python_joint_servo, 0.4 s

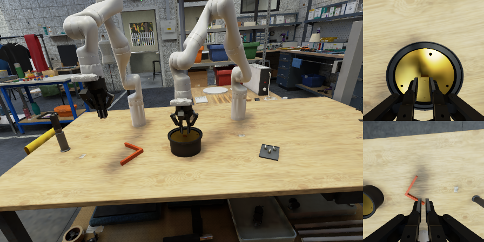R joints 0 20 5 93 -2 67 2, 491 -358 252, 0 0 -100, -7 -100 0, 8. L joints 42 37 -5 92 4 51 -40, 406 -26 114, 0 0 -100, -17 -99 0, 22. Camera 1205 -26 501, -92 -2 -40, 1 100 -7
right.servo_j([0.000, 0.342, 0.095, 1.624, -0.036, 1.178, 0.031])
right.gripper.move(0.008)
left.servo_j([0.736, 0.649, -0.094, 1.610, 0.072, 0.886, -0.691])
left.gripper.move(0.022)

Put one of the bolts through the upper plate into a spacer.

right.gripper.move(0.009)
left.servo_j([0.573, 0.602, -0.131, 1.658, 0.059, 0.932, -0.489])
left.gripper.move(0.017)
